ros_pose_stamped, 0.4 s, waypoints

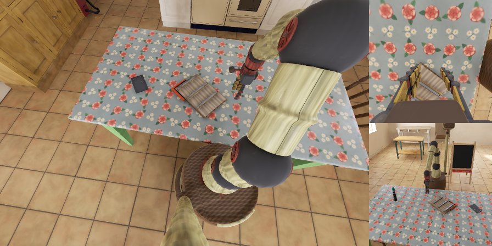R 415 -280 928, 1 0 -100, -90 43 -1, 57. Base. Camera 31 170 1623, 38 -13 -91, -31 -95 0
pose: {position: {x: 0.4153, y: -0.2802, z: 0.9276}, orientation: {x: -0.532, y: 0.847, z: -0.001, w: 0.004}}
gripper: {position: 0.0571}
base: {forward: 0.0000, left: 0.0000, turn_left: 0.000}

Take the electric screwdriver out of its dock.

pose: {position: {x: 0.3844, y: -0.3731, z: 0.9639}, orientation: {x: -0.725, y: 0.688, z: -0.004, w: 0.002}}
gripper: {position: 0.0563}
base: {forward: -0.0001, left: -0.0001, turn_left: 0.000}
